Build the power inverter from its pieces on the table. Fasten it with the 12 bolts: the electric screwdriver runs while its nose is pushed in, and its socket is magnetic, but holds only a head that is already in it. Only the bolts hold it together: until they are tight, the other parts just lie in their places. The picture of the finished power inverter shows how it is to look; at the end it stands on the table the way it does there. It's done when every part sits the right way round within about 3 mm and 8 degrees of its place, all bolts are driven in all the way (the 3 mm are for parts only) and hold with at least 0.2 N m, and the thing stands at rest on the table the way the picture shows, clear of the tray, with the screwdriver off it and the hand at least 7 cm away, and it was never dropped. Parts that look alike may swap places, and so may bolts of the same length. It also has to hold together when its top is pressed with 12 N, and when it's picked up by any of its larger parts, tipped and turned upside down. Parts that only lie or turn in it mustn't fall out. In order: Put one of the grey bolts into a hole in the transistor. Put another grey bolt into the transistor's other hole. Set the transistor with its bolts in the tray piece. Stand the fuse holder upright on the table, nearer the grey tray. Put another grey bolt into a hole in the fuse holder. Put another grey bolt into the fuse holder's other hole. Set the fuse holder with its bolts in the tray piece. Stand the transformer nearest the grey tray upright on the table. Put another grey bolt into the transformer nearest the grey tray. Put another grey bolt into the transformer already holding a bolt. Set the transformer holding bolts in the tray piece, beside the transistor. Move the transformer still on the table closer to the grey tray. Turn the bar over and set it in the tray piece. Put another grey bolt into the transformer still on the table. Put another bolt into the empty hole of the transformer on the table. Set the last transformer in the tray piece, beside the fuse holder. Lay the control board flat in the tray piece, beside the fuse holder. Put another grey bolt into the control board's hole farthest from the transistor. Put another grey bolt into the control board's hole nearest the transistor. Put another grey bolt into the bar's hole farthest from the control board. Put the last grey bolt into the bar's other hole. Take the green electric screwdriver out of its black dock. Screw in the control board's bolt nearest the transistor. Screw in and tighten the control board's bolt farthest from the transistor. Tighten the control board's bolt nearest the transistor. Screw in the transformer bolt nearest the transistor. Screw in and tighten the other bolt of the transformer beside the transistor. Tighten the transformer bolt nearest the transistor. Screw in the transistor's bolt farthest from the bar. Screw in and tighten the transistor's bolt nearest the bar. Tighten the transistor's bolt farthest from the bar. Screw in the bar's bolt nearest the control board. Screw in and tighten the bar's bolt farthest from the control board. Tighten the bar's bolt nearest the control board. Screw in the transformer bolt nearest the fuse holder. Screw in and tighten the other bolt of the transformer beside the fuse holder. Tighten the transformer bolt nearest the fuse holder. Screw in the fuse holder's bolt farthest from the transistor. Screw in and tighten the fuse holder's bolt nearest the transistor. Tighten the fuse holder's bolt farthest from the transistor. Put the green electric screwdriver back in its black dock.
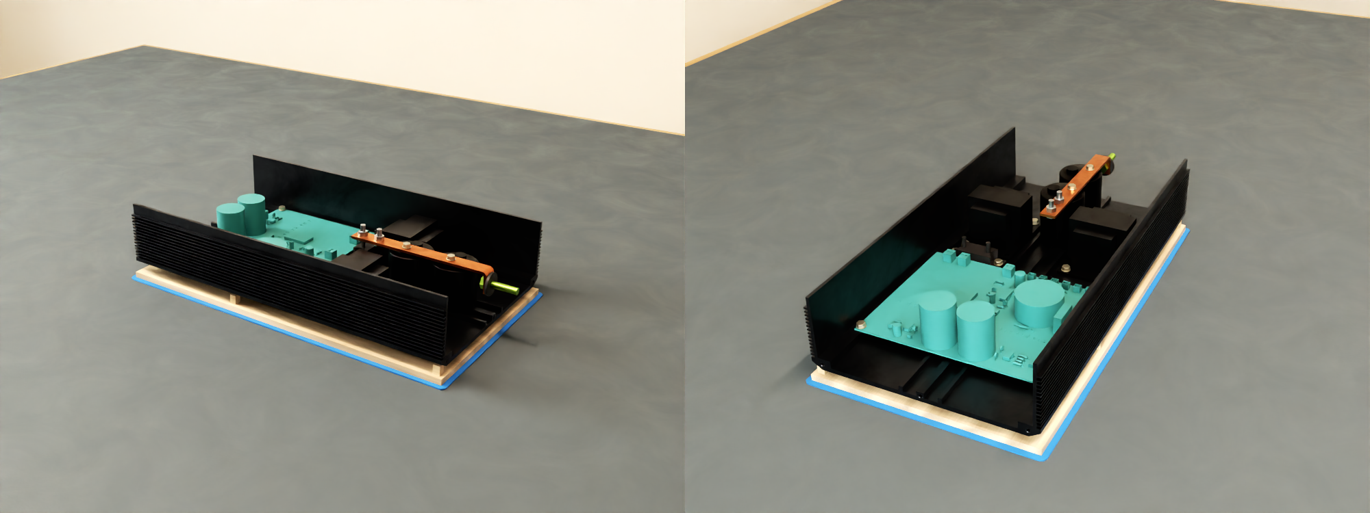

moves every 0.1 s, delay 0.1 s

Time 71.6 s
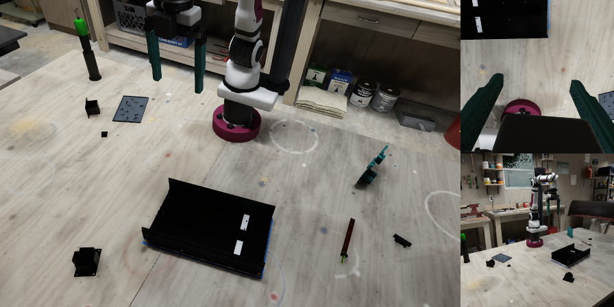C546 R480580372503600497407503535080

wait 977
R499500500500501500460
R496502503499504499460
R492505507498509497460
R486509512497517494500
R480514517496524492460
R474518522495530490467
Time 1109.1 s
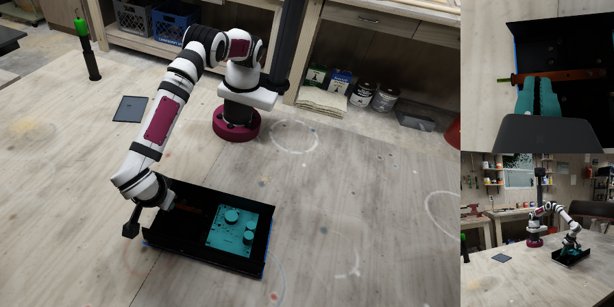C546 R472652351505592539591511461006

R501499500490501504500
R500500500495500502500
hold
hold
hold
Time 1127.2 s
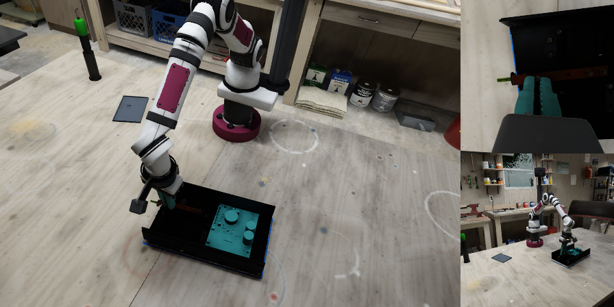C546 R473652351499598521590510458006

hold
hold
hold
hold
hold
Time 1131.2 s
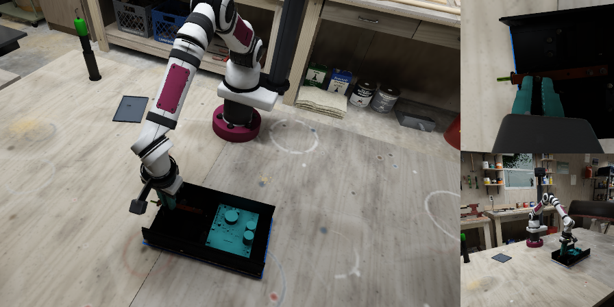C546 R473652351499598521590510458010

hold
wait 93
R499498501
R498495502500500500507
R495491507499502500500
R489489513499503500500
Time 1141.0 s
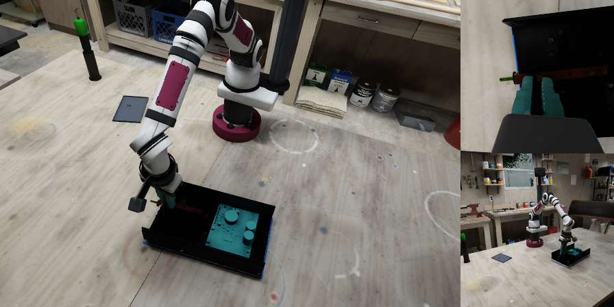C546 R472650352499598520590509457017

R481489522499506500500
R474490531499508500500
R470491537498509500500
R468493540498510500500
R468495543499510500500
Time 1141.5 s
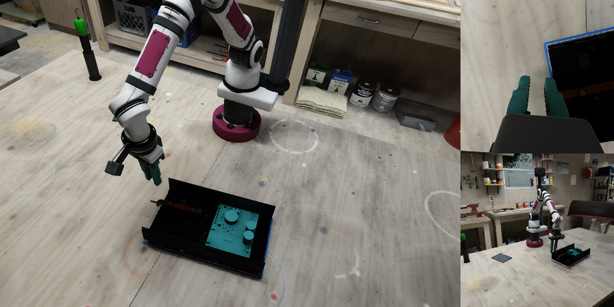C546 R458645369502599516583507444017

R470496544499510500500
R471498545499510500500
R471499547499510501500
R472500547499510501500
R474501547499510501500
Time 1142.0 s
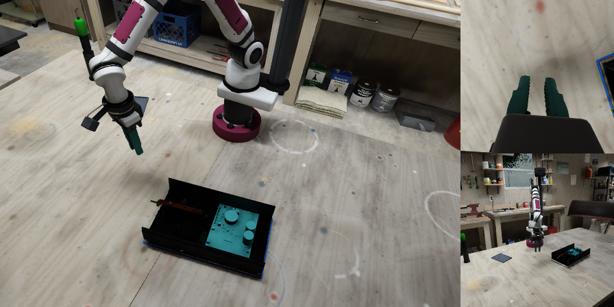C546 R443644393505599511571504429017

R475503548500510501500
R476504548500510502500
R477506548499510502500
R478506549499510502500
R480508550500510502500
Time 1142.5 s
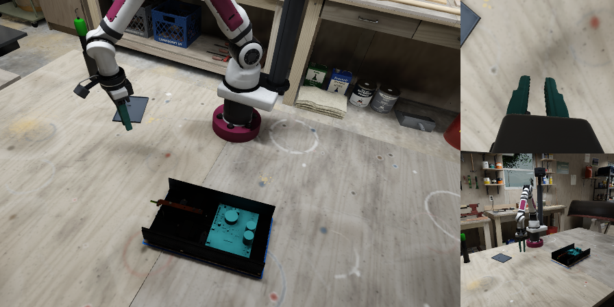C546 R431646419505600506556502417017

R481509550500510502500
R482510550500510502500
R483511550500510502500
R484513551501510503500
R485514550501510503500
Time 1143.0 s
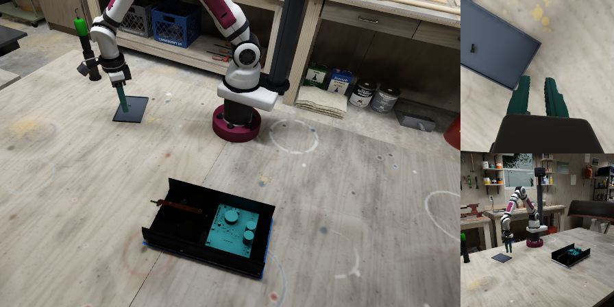C546 R423652445503600503540502408017

R487514546501509502500
R490513540501508502500
R492510530501506502500
R495507520
R497504510501502501500
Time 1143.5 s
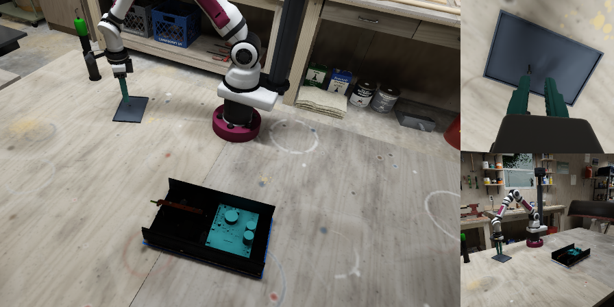C546 R419658464501600503528503404017

hold
hold
R500500500
hold
hold
hold
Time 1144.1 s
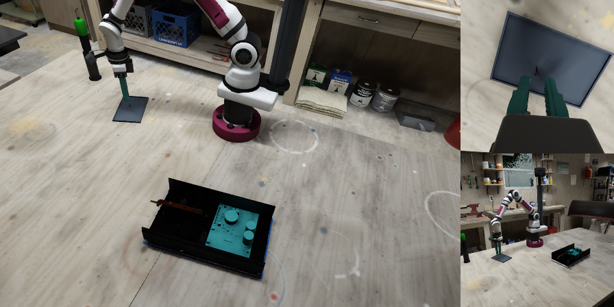C546 R418658465500600504527503404017

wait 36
R500500500500500500496
R500502500500499500500
R500504500500498500500
R500507500500497500500
R500510500500496500500
R500512501500496500500
